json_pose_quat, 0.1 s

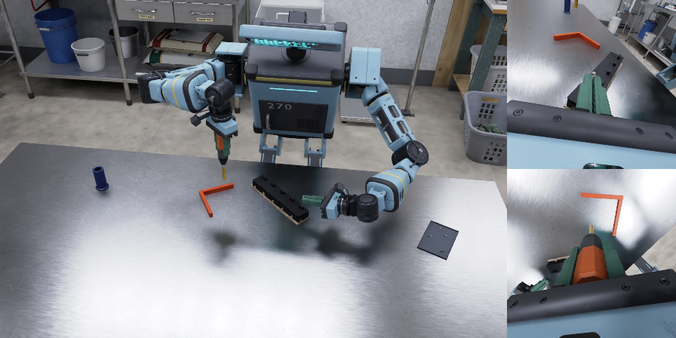R 463 -204 255, -1 -1 -100, -69 -72 1, 33. L 486 81 91, -33 -91 -24, -94 34 0, 2. Base. Camera 1673 74 1133, -78 -11 -61, -14 99 0
{"right": {"position": [0.463, -0.204, 0.255], "rotation": [0.006, 0.928, -0.372, -0.005], "gripper": 0.033}, "left": {"position": [0.486, 0.081, 0.091], "rotation": [0.505, 0.454, -0.643, 0.354], "gripper": 0.002}, "base": [0.000, 0.000, 0.000]}

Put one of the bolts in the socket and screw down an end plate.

{"right": {"position": [0.469, -0.150, 0.257], "rotation": [0.004, 0.947, -0.323, -0.001], "gripper": 0.000}, "left": {"position": [0.487, 0.082, 0.094], "rotation": [0.506, 0.453, -0.642, 0.355], "gripper": 0.000}}
